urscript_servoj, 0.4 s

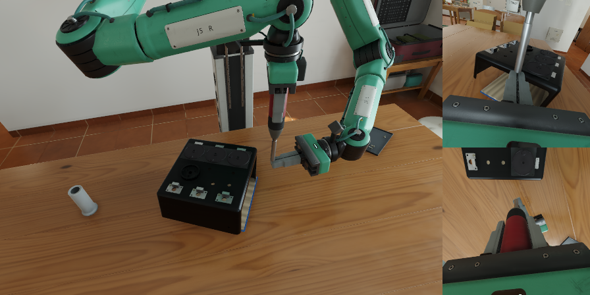R joints 72 21 -77 101 75 -100 2, 541 -25 318, 0 0 -100, -97 26 0, 36. L joints 28 26 -54 78 -50 51 -100, 541 -15 153, 0 -100 -9, -100 0 0, 1. Torso joints 785. Camera 963 -194 624, -74 7 -67, 16 98 -8
servoj([1.2590, 0.3687, -1.3378, 1.7650, 1.3027, -1.7413, 0.0288]) # right
rq_move(171) # right
servoj([0.4813, 0.4496, -0.9354, 1.3629, -0.8710, 0.8825, -1.7516]) # left
rq_move(252) # left
set_torso([0.785])

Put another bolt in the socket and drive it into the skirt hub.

servoj([1.2601, 0.3708, -1.3359, 1.7712, 1.3008, -1.7410, 0.0346]) # right
rq_move(254) # right
servoj([0.4792, 0.4488, -0.9318, 1.3642, -0.8662, 0.8846, -1.7549]) # left
rq_move(254) # left
